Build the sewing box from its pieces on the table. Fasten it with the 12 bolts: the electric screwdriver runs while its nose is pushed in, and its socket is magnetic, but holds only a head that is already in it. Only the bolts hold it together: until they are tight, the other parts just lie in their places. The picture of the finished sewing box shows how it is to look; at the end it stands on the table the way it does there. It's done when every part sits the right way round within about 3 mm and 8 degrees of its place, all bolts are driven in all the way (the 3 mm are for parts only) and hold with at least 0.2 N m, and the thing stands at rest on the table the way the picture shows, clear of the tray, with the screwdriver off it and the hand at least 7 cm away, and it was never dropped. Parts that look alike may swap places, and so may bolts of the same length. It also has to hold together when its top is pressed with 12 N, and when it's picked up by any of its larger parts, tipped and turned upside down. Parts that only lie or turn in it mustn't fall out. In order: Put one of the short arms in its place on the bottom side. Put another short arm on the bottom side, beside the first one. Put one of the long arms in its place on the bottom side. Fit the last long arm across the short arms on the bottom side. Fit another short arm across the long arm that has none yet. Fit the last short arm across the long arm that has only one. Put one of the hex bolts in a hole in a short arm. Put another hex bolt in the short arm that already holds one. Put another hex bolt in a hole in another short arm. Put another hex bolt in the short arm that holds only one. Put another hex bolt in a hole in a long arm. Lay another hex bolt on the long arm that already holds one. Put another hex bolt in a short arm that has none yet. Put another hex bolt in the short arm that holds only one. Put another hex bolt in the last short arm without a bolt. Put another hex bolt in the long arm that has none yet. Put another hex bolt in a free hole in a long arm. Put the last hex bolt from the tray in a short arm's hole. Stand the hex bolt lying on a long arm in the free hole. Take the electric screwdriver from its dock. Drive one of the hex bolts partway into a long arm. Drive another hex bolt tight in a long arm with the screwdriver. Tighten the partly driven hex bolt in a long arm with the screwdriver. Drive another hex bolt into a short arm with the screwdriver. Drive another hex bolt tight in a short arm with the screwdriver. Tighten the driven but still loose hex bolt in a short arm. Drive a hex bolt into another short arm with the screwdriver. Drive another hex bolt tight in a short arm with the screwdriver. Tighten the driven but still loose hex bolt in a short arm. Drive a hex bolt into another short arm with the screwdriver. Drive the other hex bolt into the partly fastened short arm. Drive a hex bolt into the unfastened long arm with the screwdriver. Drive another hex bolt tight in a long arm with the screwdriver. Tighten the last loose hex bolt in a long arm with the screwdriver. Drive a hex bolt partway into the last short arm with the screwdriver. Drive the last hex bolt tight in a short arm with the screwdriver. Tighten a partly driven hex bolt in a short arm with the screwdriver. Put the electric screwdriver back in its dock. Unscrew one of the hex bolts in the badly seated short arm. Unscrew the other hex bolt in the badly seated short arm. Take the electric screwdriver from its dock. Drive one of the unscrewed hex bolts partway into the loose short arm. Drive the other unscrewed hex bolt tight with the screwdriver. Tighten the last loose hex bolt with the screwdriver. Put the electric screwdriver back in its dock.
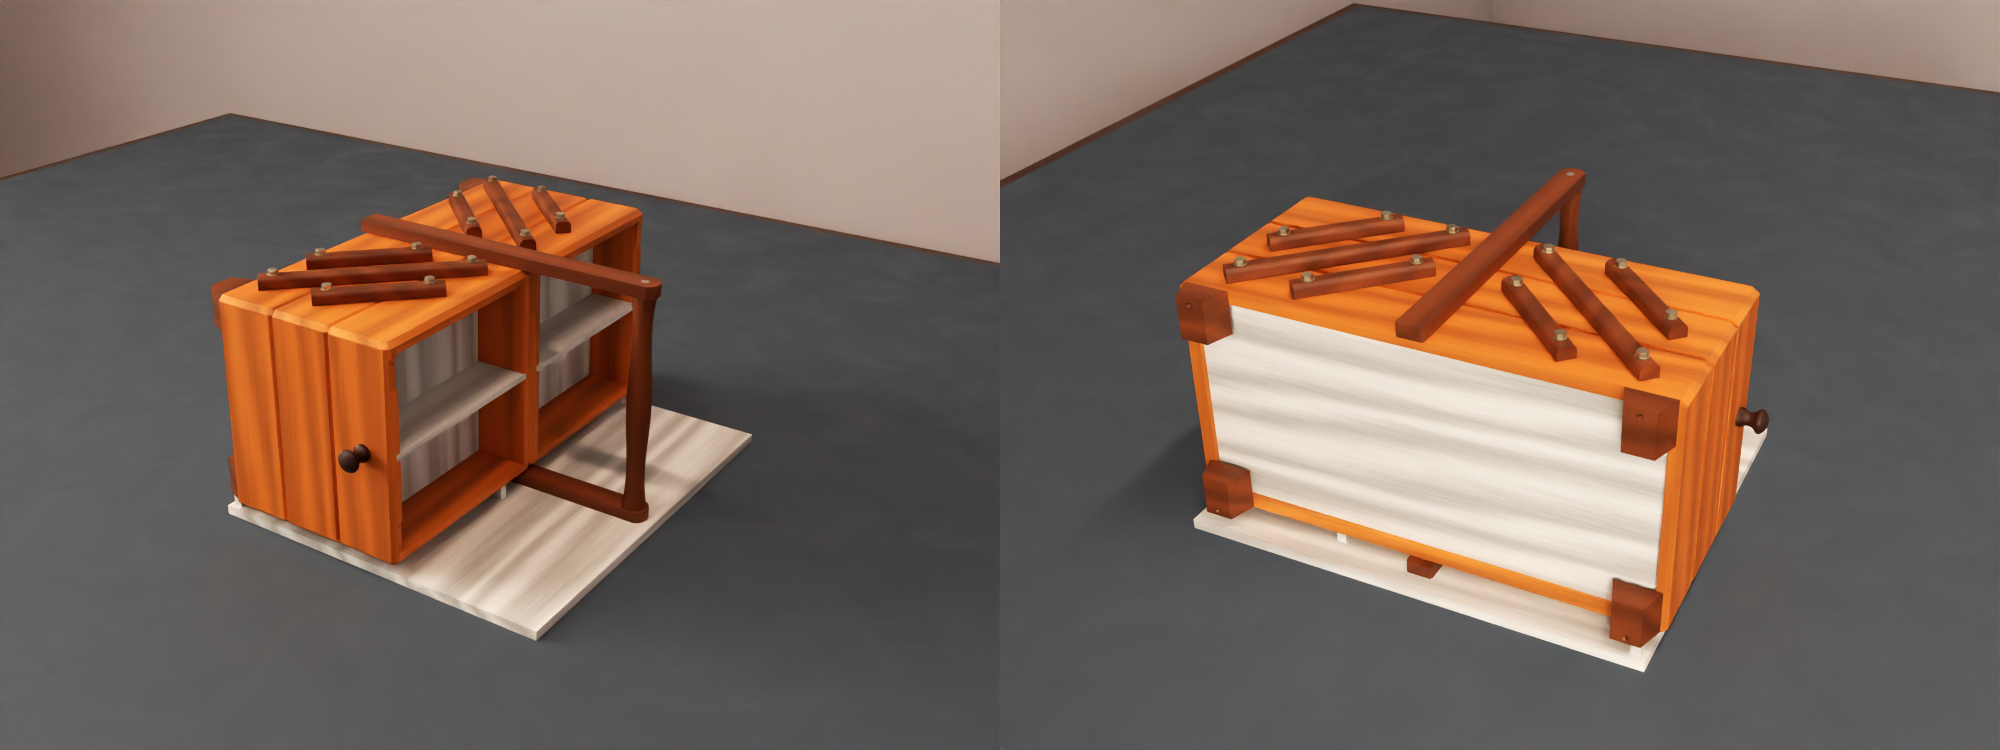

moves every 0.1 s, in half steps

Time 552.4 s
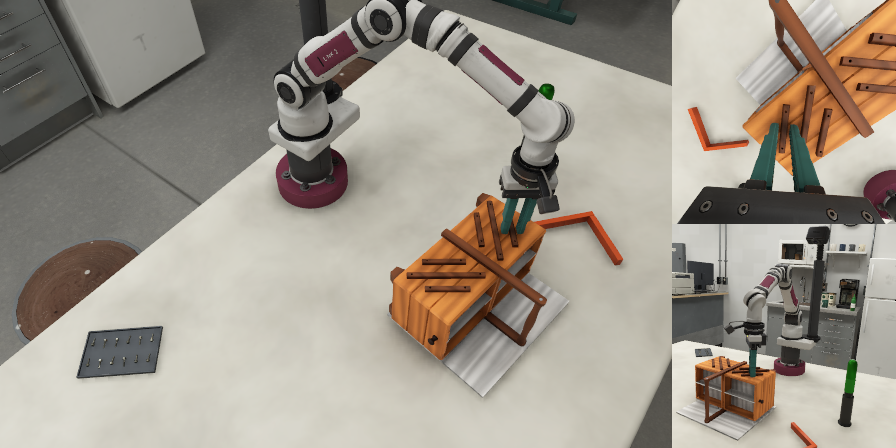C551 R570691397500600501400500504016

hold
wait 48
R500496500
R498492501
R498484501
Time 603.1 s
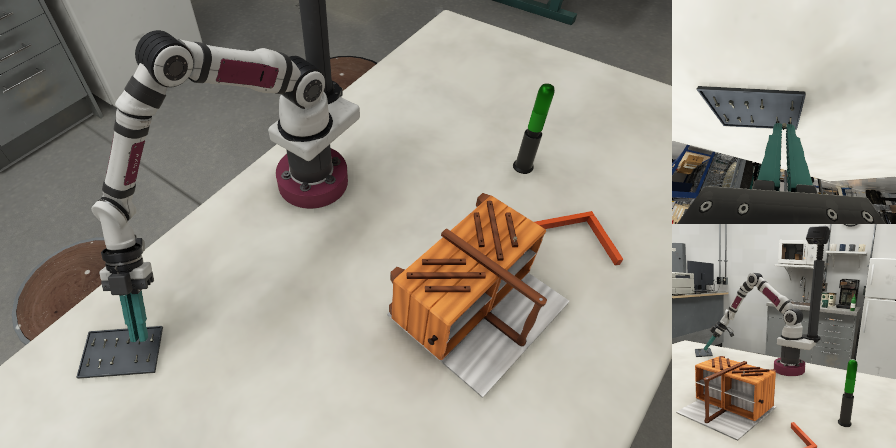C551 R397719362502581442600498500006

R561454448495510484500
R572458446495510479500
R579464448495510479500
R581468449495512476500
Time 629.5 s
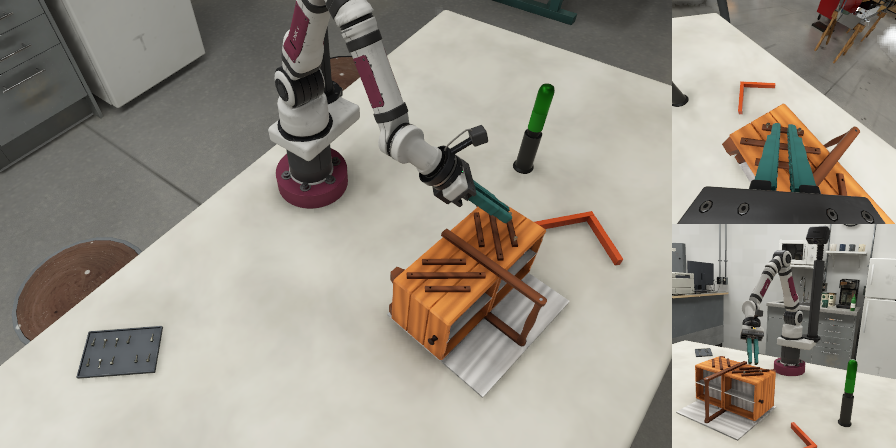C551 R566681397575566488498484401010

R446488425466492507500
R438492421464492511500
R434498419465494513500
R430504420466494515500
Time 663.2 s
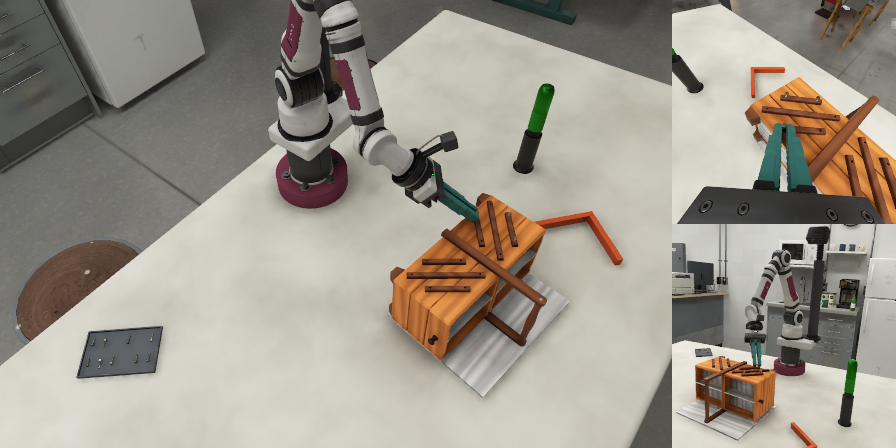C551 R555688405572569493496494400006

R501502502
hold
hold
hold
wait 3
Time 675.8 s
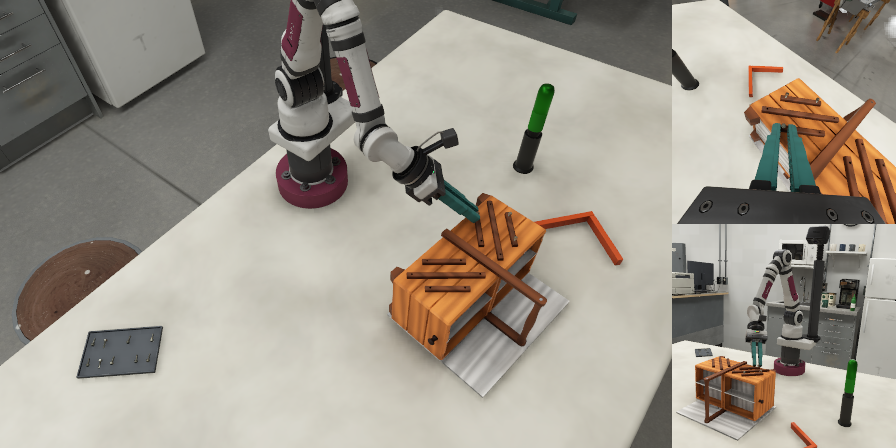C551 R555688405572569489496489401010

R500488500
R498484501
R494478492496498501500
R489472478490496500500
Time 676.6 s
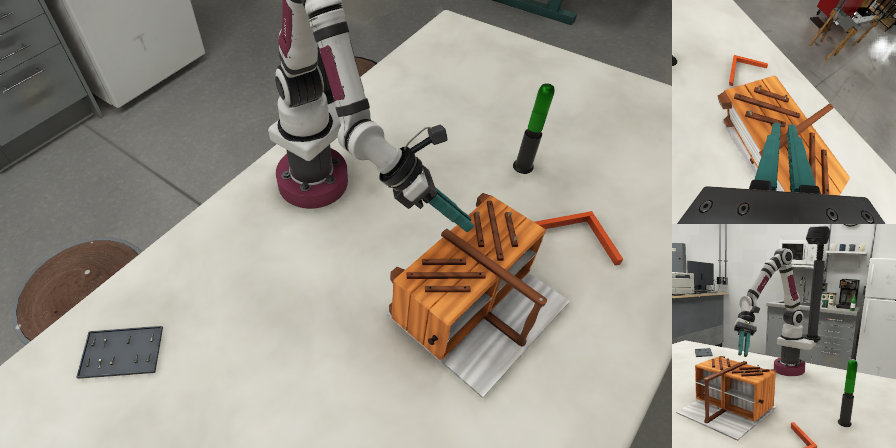C551 R547679390571568479504467406010

R439500408463490514500
R433508410465490516500
R430512417467490516500
R425512421468490518500
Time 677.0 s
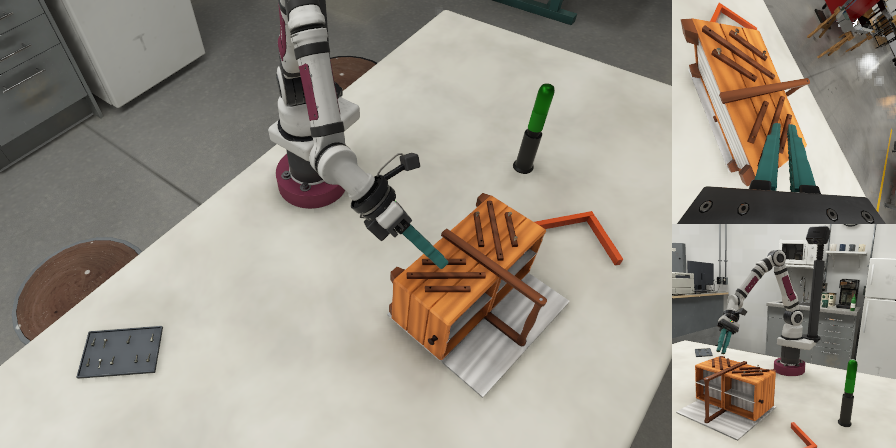C551 R533681372566568469516446417010

R423512427470490519500
R418514434471490521500
R416514438472490523500
R412514440475490523500
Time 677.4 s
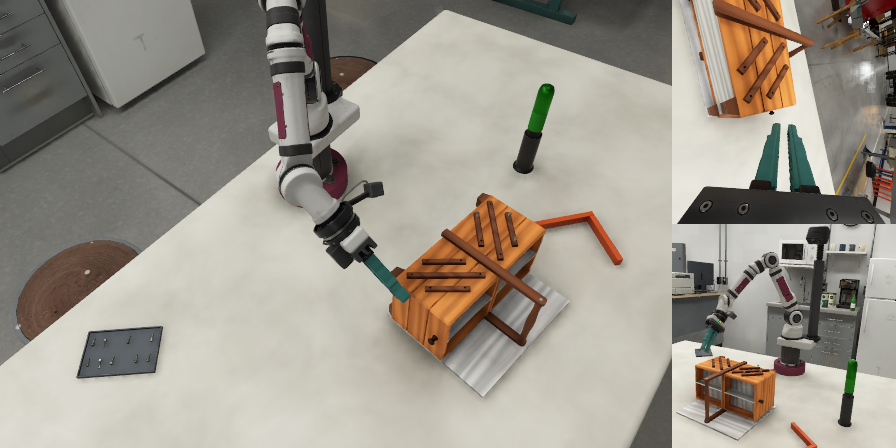C551 R516683358559570460532434432010

R409514442475490523500
R407514446476490525500
R405514450478490524500
R401514455480490524500
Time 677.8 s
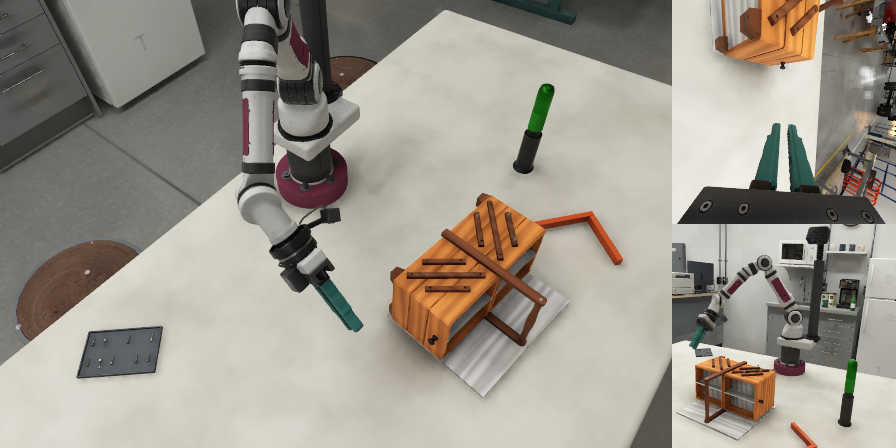C551 R496686347551572453548431446010

R397518461482490526500
R399520467482490526500
R397520471482490526500
R394518476484490526500
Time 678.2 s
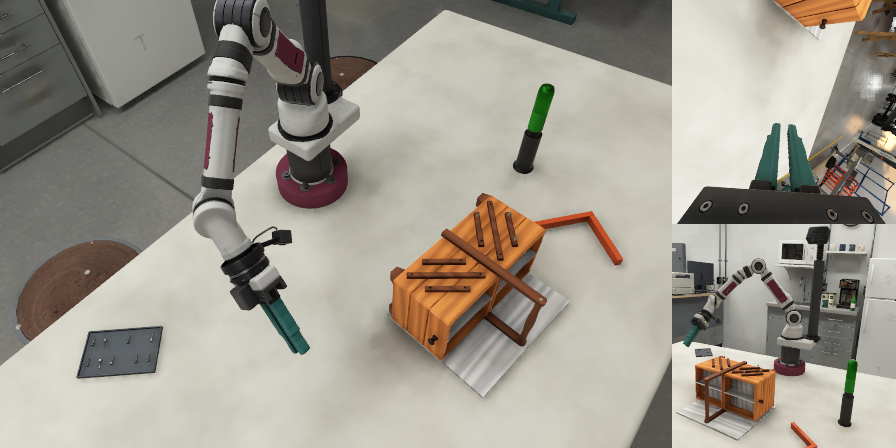C551 R474690340543574448564435460010

R393518478486490528500
R394520483487490527500
R393522488487490527500
R394526493487490527500
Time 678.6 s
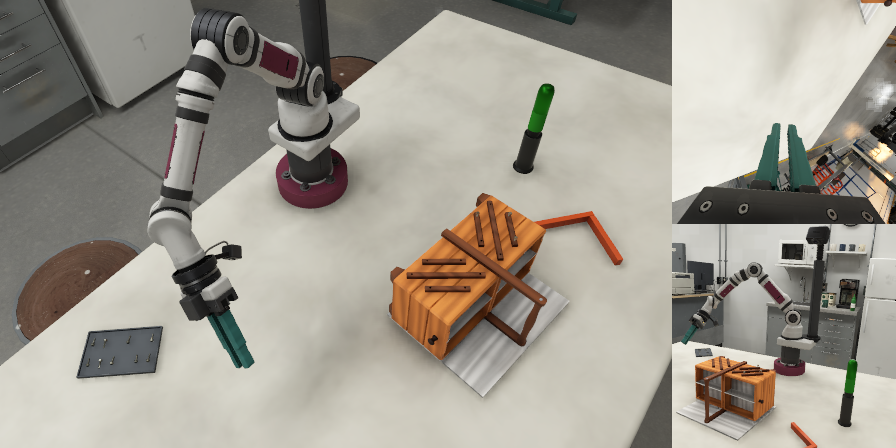C551 R451694337534575444578444472010

R396528499490490527500
R395528505493490527500
R395526509493488527500
R398524512493488527500
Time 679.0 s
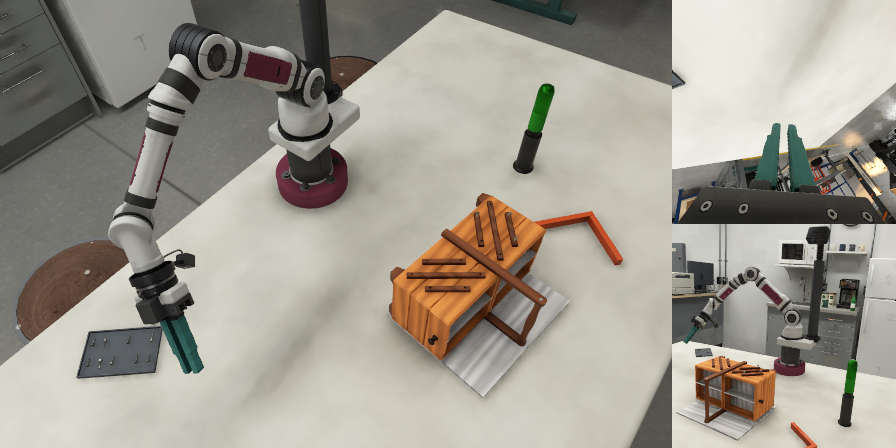C551 R429700338525577442590459483010

R397524518494490526500
R398524522496490525500
R400526525496490525500
R401530530497490527500
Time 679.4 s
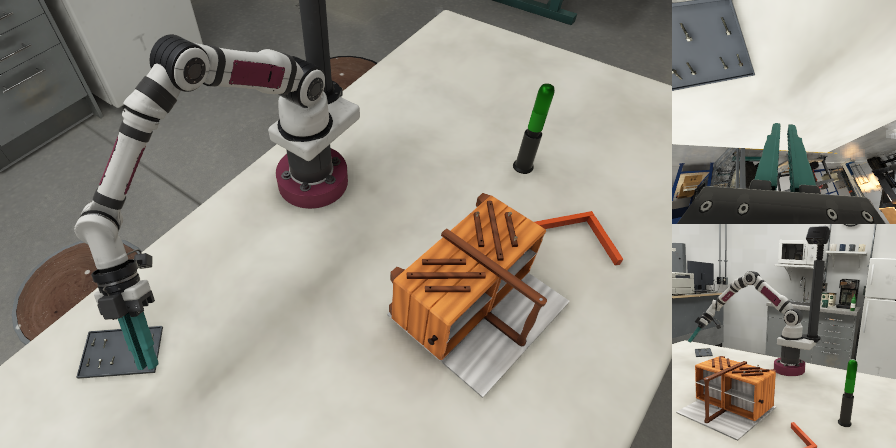C551 R407705343516579441596475492010

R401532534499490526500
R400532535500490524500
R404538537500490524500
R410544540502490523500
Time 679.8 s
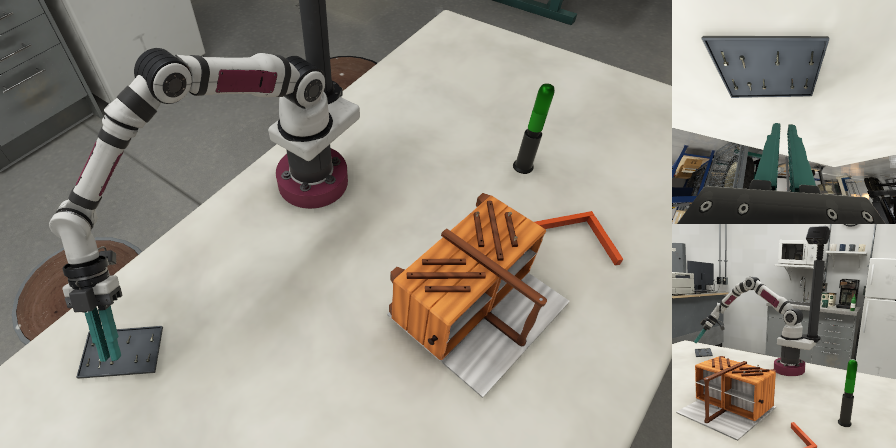C551 R387712351507581441600492501010

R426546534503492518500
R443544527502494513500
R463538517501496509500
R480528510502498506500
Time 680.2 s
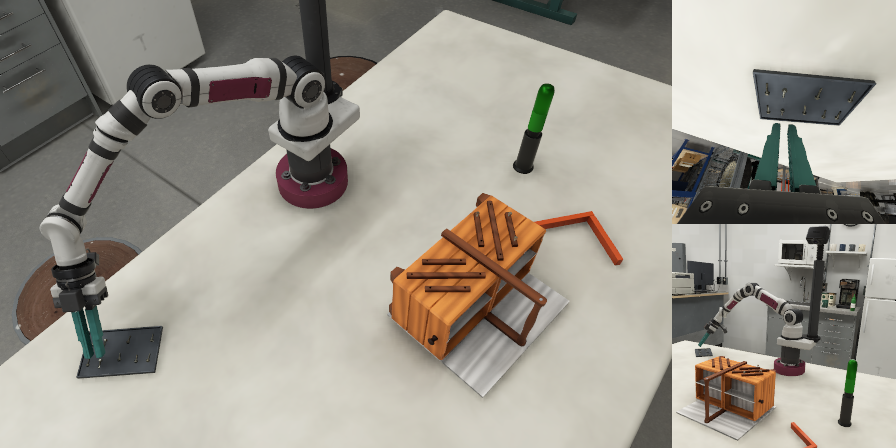C551 R376721356503582443600500505010

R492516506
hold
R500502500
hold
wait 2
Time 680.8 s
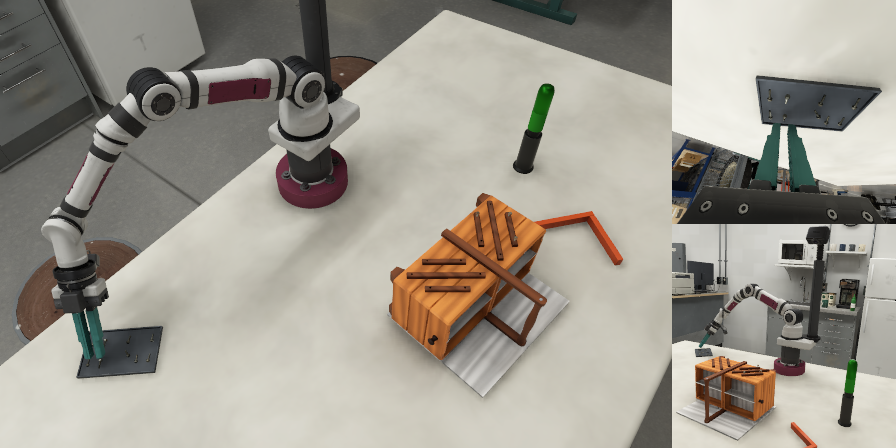C551 R375722356502582443600501505010

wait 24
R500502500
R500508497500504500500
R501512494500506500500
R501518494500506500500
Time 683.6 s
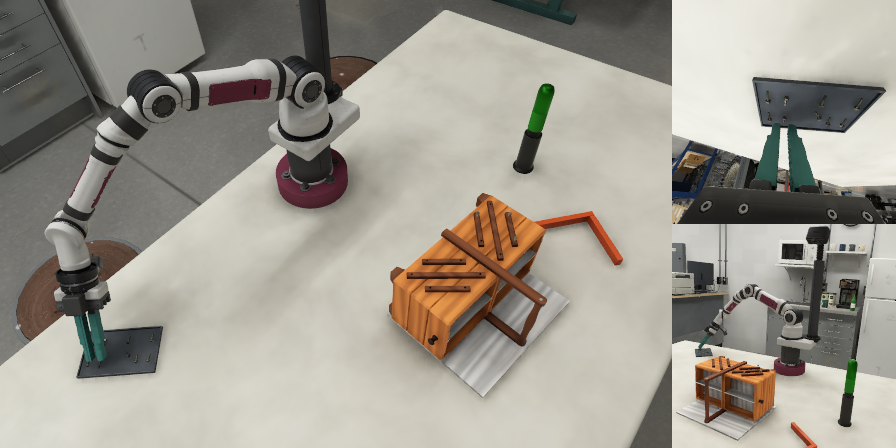C551 R376724356501582443600501502010

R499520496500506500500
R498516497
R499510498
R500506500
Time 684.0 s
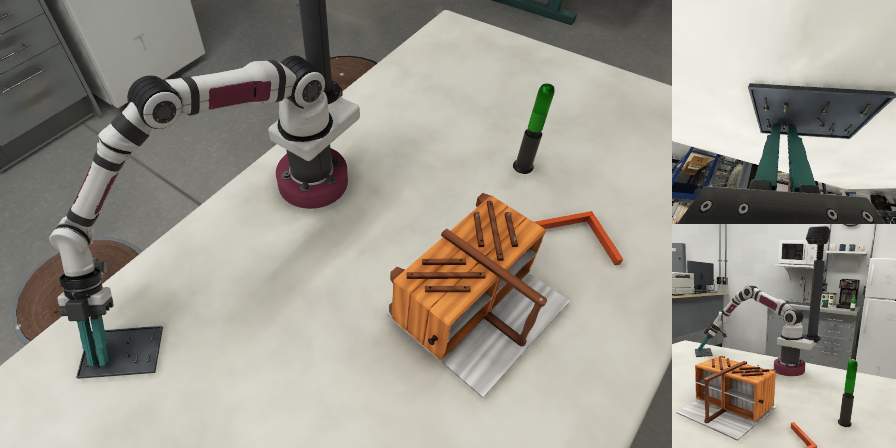C551 R375727355500582443600500500010

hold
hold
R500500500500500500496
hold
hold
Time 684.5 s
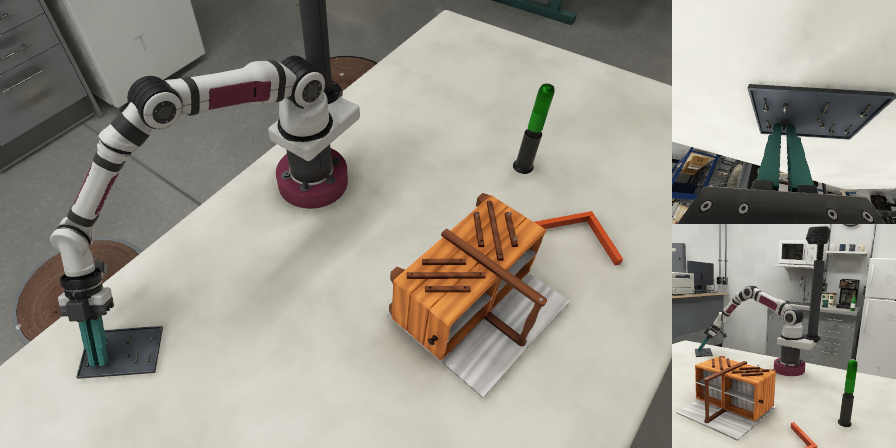C551 R375727355500582443600500500006

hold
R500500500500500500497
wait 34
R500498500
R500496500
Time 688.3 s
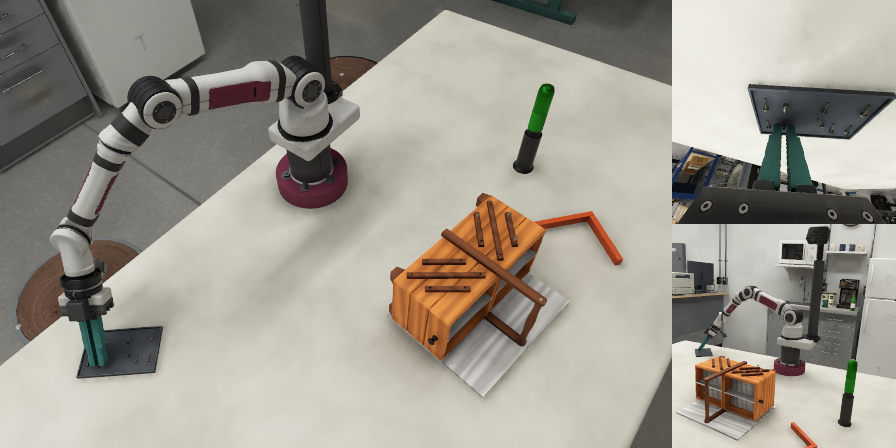C551 R375727355500582443600500500006

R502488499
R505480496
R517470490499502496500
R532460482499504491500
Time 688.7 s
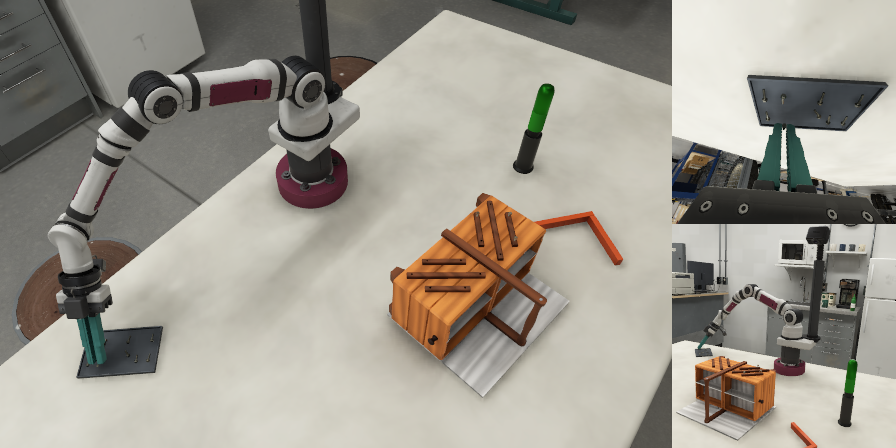C551 R377723354500582443600499499006

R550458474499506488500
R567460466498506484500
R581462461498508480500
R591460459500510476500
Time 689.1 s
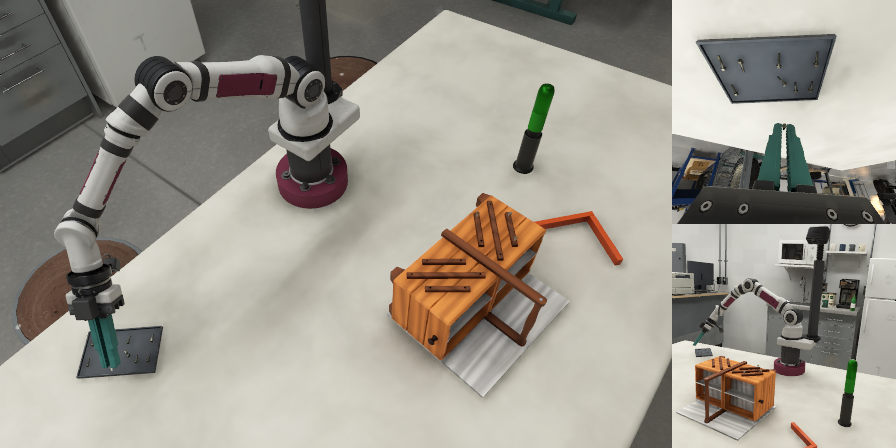C551 R390714348506581442599489494006

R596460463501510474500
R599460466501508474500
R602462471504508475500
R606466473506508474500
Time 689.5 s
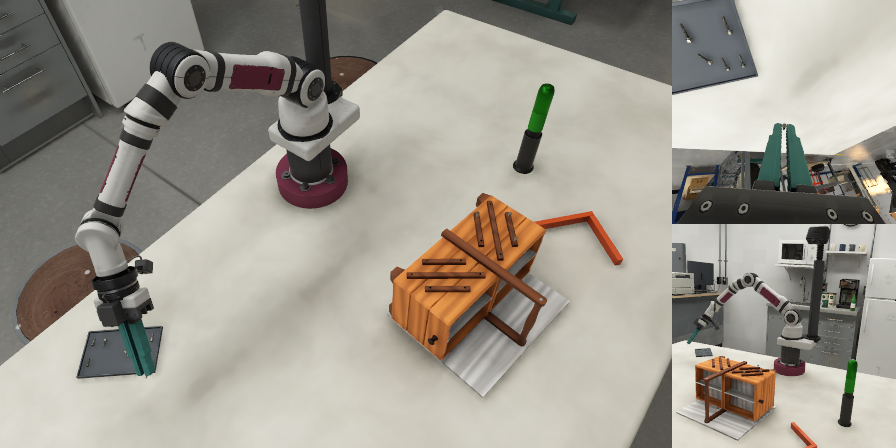C551 R411706340515580442595472486006

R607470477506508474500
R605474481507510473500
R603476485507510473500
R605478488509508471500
